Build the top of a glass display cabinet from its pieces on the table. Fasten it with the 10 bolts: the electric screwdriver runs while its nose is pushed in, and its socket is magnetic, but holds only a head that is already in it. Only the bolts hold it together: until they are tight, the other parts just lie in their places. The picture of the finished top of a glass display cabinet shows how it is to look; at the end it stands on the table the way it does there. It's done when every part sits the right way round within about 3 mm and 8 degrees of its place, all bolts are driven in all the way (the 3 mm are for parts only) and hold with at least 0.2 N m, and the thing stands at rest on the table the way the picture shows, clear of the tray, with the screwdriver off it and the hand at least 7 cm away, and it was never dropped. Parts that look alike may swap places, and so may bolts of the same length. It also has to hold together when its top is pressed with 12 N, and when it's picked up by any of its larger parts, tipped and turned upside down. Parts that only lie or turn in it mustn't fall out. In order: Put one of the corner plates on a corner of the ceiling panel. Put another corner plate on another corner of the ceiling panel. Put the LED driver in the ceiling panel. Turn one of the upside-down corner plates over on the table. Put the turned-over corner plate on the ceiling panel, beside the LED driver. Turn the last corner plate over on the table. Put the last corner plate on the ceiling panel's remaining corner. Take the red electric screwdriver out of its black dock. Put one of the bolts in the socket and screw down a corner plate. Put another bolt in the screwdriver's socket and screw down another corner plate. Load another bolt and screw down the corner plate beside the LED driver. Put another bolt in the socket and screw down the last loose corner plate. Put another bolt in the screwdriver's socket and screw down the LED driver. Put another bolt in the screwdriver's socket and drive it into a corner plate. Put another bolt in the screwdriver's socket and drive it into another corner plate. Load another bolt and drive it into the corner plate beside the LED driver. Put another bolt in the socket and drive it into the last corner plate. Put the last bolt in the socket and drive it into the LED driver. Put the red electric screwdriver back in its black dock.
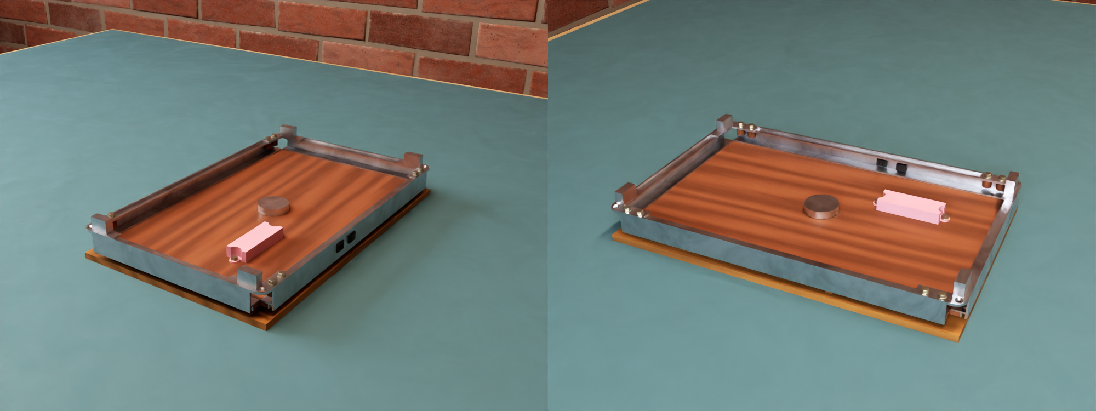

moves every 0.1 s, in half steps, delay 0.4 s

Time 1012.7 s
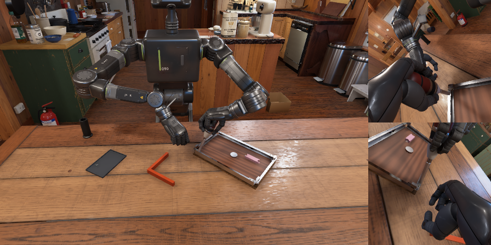C532 R495644439506600506572500431005t518533606i518561607m506543574r490540566l479539560e397583463 L526622434471596501591528468026t515475624i523434625m506432625r490457556l478458551e587607490

L498444504
L500448504
L498466504
hold
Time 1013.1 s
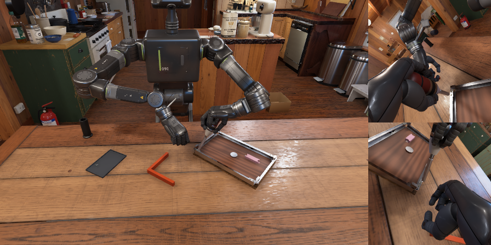C532 R495644439506600506572500431005t518533606i518561607m506543574r490540566l479539560e397583463 L527619434467594500590531468026t514475624i523435625m506432625r490457556l478458551e588606490

hold
hold
Lt501469488
hold
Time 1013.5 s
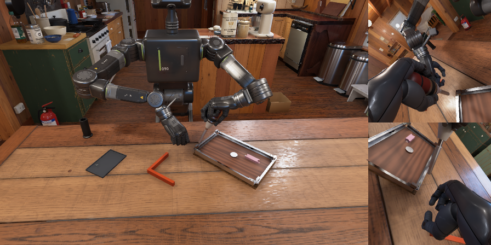C532 R495644439506600506572500431005t518533606i518561607m506543574r490540566l479539560e397583463 L527610434467595500590531468026t514475624i524435625m506432625r490457556l478458551e588603488

hold
hold
Lt502469488
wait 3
Lm500512495
hold
hold
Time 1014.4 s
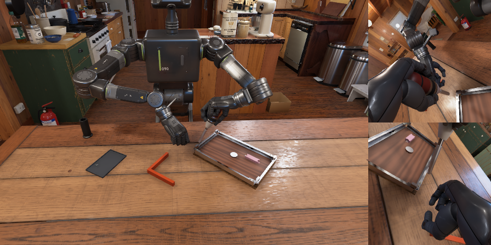C532 R495644439506600506572500431005t518533606i518561607m506543574r490540566l479539560e397583463 L527610434467595500590531468026t514475624i524435625m506432625r490457556l478458551e588603488

hold
hold
Lt502469488
hold
hold
Lt503469488i497513496
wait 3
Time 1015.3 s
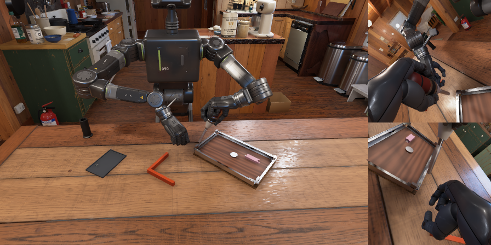C532 R495644439506600506572500431005t518533606i518561607m506543574r490540566l479539560e397583463 L527610434467595500590531468026t515475624i525435625m507432624r490457556l478458551e588603488

hold
hold
hold
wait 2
Li498513496
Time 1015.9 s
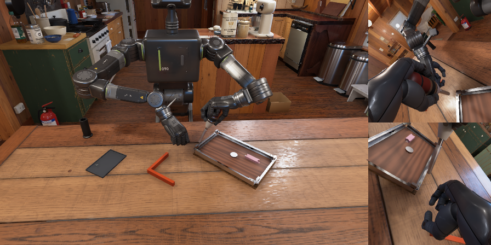C532 R495644439506600506572500431005t518533606i518561607m506543574r490540566l479539560e397583463 L527610434467595500590531468026t516475624i524434625m507432624r490457556l478458551e588603488

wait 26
Li498512496
hold
hold
hold
hold
hold
hold
hold
hold
hold
hold
hold
hold
R496486500
R487470498
R460470492501498498500
R426488487504498497500
R401502479504498497500
R394504476504496497500e422482547 Lt502468488
R394504476504496497500
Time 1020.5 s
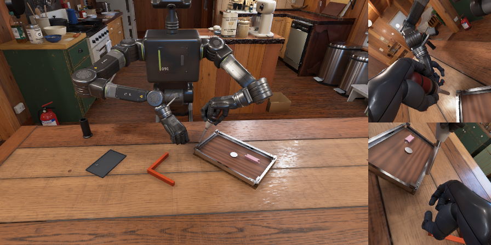C532 R494641439506600506572500431005t518533606i518561607m506543574r490540566l479539560e396582464 L527610434467595500590531468026t516475624i524434625m507432624r490457556l478458551e588603488

R394504476504496497500
R396506477504496497500
R396504477504496497500
R395504474504498495500e455492547
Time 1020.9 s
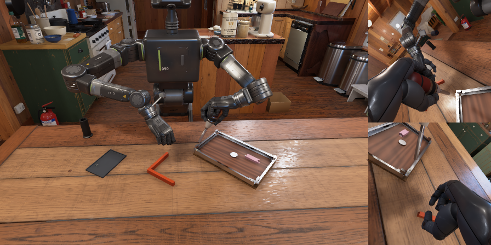C532 R477641435507599508574501432005t518533606i518561607m506543574r490540566l479539560e382579471 L527610434467595500590531468026t516475624i524434625m507432624r490457556l478458551e588603488

R395504474504498497500
R395504474504496497500
R394506476504496497500
R395506474504496497500 Li499512497m499512496
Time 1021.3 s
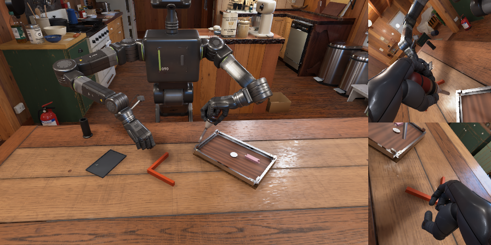C532 R456642430509599511575501434005t518533606i518561607m506543574r490540566l479539560e369577481 L527610434467595500590531468026t516475624i524434625m507432624r490457556l478458551e588603488

R397506475504496497500
R399504474504496497500e491504514
R404504474
R412506476501496498500
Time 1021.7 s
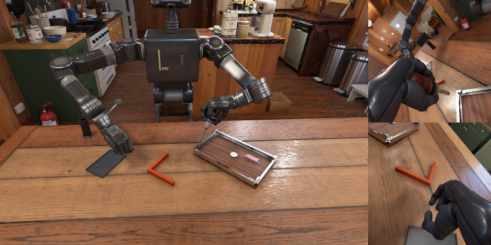C532 R433643424511598514577500436005t518533606i518561607m506543574r490540566l479539560e362577491 L527610434467595500590531468026t516475624i524434625m507432624r490457556l478458551e588603488

R426508482503496499500
R452516488
R478526496
R495526502
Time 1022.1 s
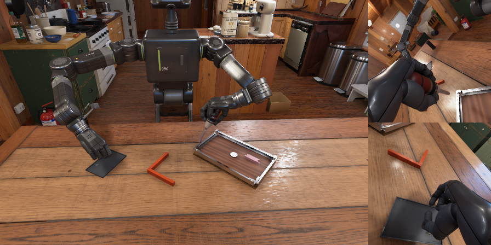C532 R415645419513598516578500437005t518533606i518561607m506543574r490540566l479539560e360578493 L527610434467595501590531468026t516474624i525434625m506432625r490457556l478458551e588603487

hold
hold
hold
hold
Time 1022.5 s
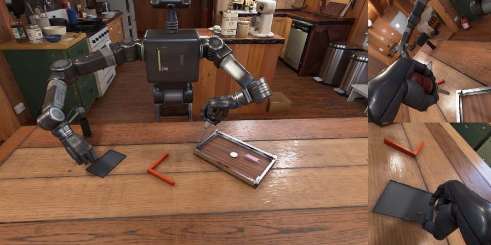C532 R404648416513597518579501439005t518533606i518561607m506543574r490540566l479539560e361581492 L527610434467595500590531468026t516474624i525434625m506432625r490457556l478458551e588603487

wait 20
R503504504
R509518509
R512532512
R508538511
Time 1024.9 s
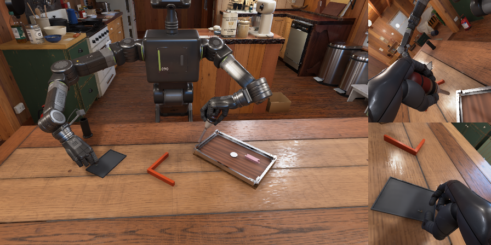C532 R404650416513598518579501439005t518533606i518561607m506543574r490540566l479539560e361581492 L527610434467595500590531468026t516474624i525434625m506432625r490457556l478458551e588603487

R504530506
Re504502497
R501502503
hold
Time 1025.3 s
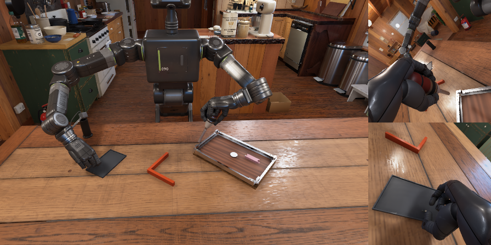C532 R406655417513598518579501439005t518533606i518561607m506543574r490540566l479539560e362583492 L527610434467595500590531468026t516474624i525434625m506432625r490457556l478458551e588603487

hold
Li497512496
R500498500
R500500500
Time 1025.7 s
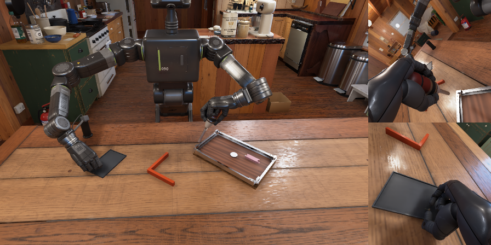C532 R406658418513598518579501439005t518533606i518561607m506543574r490540566l479539560e362584492 L527610434467595500590531468026t516474624i525434625m506432625r490457556l478458551e588603487

R502504501
R502506501
R501508503
R501496503
hold
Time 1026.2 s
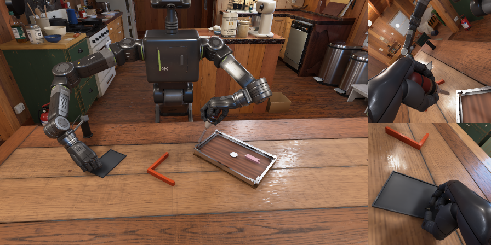C532 R406658417513598518579501439005t518533606i518561607m506543574r490540566l479539560e362584492 L527610434467595500590531468026t516474624i524434625m506432625r490457556l478458551e588603488

hold
hold
hold
hold
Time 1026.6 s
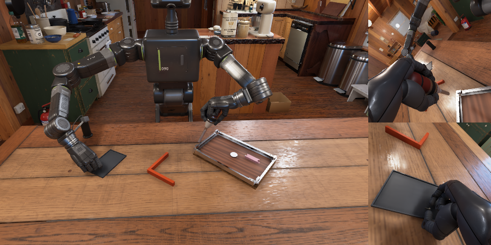C532 R406659418513598518579501439004t518533606i518561607m506543574r490540566l479539560e363585492 L527610434467595500590531468026t516474624i524434625m506432625r490457556l478458551e588603487

R501498503500498500500
R502496501499488497500
R505494498499476497500
R508494497501466498500
R509496500500464500500
R509496500500464500500
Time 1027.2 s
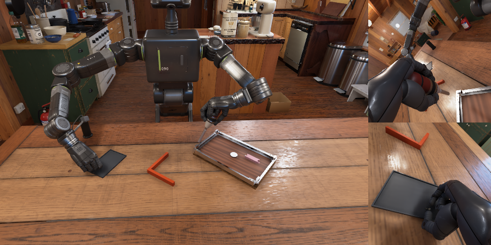C532 R406659418513598518580501440005t518533606i518561607m506543574r490540566l479539560e363585491 L527610434467595500590531468026t516474624i524434625m506432625r490457556l478458551e588603487

R506498501500464500500
R508496502500464500500
R508498502500464500500
R509496500500464500500
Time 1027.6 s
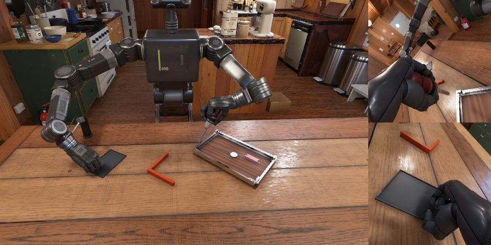C532 R407658417510597521591500459005t518533606i518561607m506543574r490540566l479539560e368587486 L527610434467595501590531468026t516474624i524434625m506432625r490457556l478458551e588603487

R506498501500464500500
R507498503499464502500
R505496504499466502500e538494467 Li499512497
R502480501499476502500
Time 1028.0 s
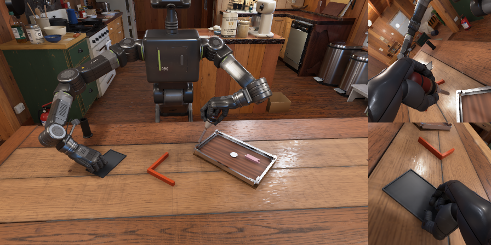C532 R408658417505597522598500479005t518533606i518561607m506543574r490540566l479539560e373588481 L527610434467595500590531468026t516474624i524434625m506432625r490457556l478458551e588603488

R497462496
R496456494 Lt501468488
R495460491
R499476493
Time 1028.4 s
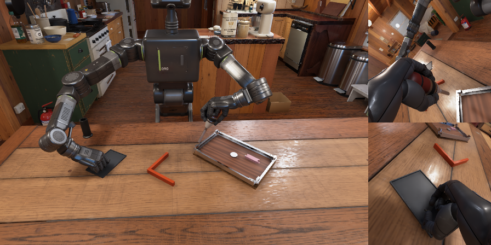C532 R409658417499597523600500504005t518533606i518561607m506543574r490540566l479539560e380589475 L527610434467595500590531468026t516474624i524434625m506432625r490457556l478458551e588603488

hold
R501498503
hold
hold
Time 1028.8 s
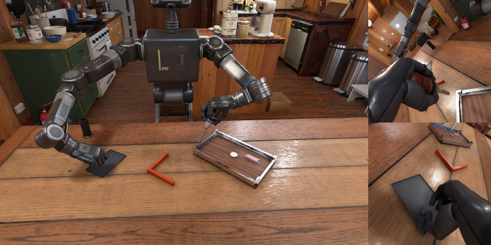C532 R408651415498597522600500508005t518533606i518561607m506543574r490540566l479539560e381585473 L527610434467595500590531468026t515474624i525434625m506432625r490457556l478458551e588603488

hold
hold
hold
hold
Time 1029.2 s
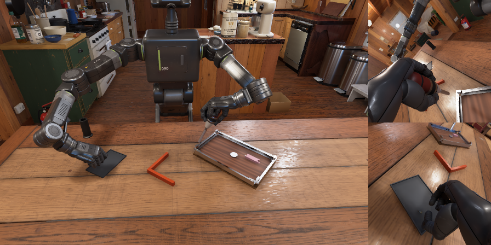C532 R408650415498597522600500508005t518533606i518561607m506543574r490540566l479539560e381585473 L527610434467595500590531468026t515474624i525434625m506432625r490457556l478458551e588603488

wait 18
Lt502468487
hold
hold
hold
hold
Lt502469488
hold
hold
R499496502500508500500
R499496502500516500500
R498496504500528500500
R499498506500534500500
R497496505501540498500
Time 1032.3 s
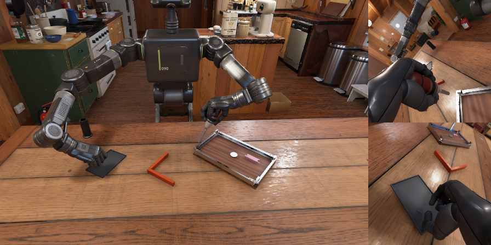C532 R408650415498597522600500508005t518533606i518561607m506543574r490540566l479539560e381585473 L527610434467595500590531468026t516474624i525434625m506432625r490457556l478458551e588603488

R497496505501540498500
R498498504500540500500e460490536
R500498504500540500500
R500496504498542499500
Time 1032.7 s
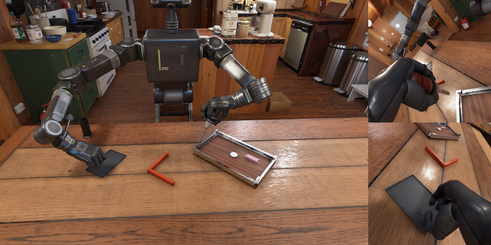C532 R408650415502597523599500488005t518533606i518561607m506543574r490540566l479539560e376585477 L527610434467595500590531468026t516474624i525434625m506432625r490457556l478458551e588603488

R497496505498542499500
R497498507500540500500
R499498506500540500500
R500498504500540500500
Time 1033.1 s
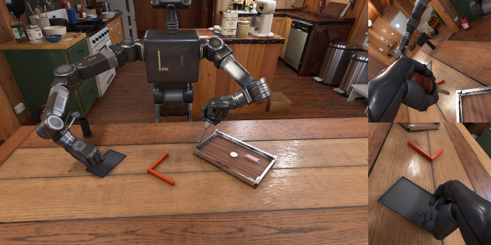C532 R408650416509597522592500461005t518533606i518561607m506543574r490540566l479539560e368584484 L527610434467595501590531468026t516474624i525434625m506432625r490457556l478458551e588603487

R499498506500540500500
R499498506500540500500
R499496506498542499500e483478527
R497496505497542501500
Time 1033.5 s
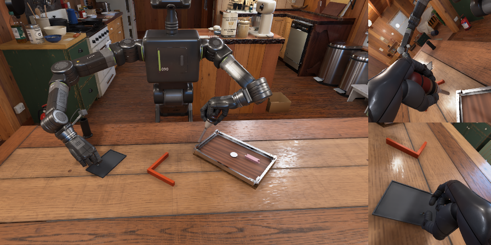C532 R407650416515597517576500434005t518533606i518561607m506543574r490540566l479539560e361581493 L527610434467595500590531468026t516474624i525434625m506432625r490457556l478458551e588603487

R497496505499540502500
R501500507500540500500
R500498504500540500500
R500498504500542500500
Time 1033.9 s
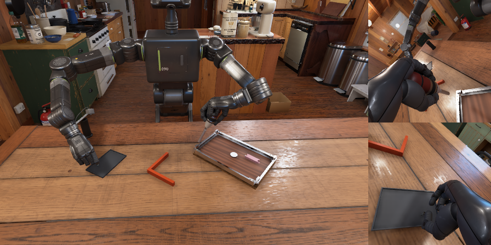C532 R407650417519597513557500418005t518533606i518561607m506543574r490540566l479539560e358579498 L527610434467595500590531468026t516474624i525434625m506432625r490457556l478458551e588603487

R500496504500542500500
R501498507500540500500
R499498506500540500500
R499498506500542500500
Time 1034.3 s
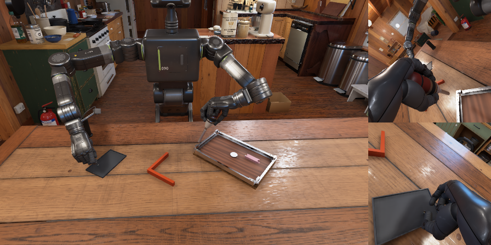C532 R407650418522597506529500404005t518533606i518561607m506543574r490540566l479539560e355575502 L527610434467595501590531468026t516474624i525434625m506432625r490457556l478458551e588603488

R499498506500542500500
R500496504500542500500
R498496504500542500500
R500496504500540500500
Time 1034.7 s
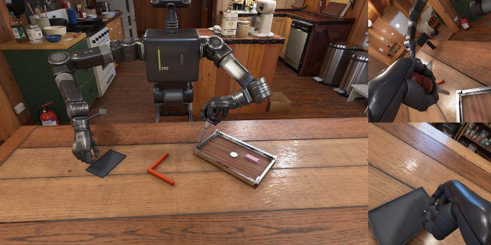C532 R407650419523597500502500400005t518533606i518561607m506543574r490540566l479539560e354575504 L527610434467595500590531468026t516474624i525434625m506432625r490457556l478458551e588603488

R501498507500540500500
R502498505500540500500e509506482 Li497512496
R502498505500542500500
R500496504499542502500
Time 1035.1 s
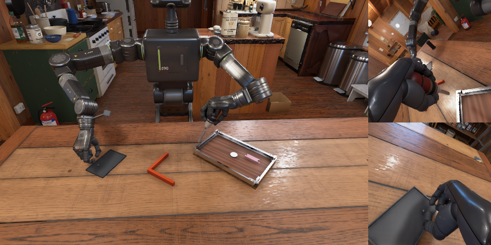C532 R407650419522597495477500403005t518533606i518561607m506543574r490540566l479539560e354577504 L527610434467595500590531468026t516474624i525434625m506432625r490457556l478458551e588603488

R501496507499540502500
R501498507500540500500
R502498505500540500500
R502498505500540500500
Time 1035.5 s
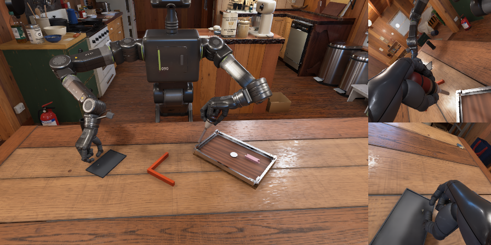C532 R407650419520597488451500413005t518533606i518561607m506543574r490540566l479539560e356579501 L527610434467595501590531468026t516474624i523434625m506432625r490457556l478458551e588603488

R503496504500538500500e520508467
R502498505502534501500
R502498505502530501500
R500498504500524500500
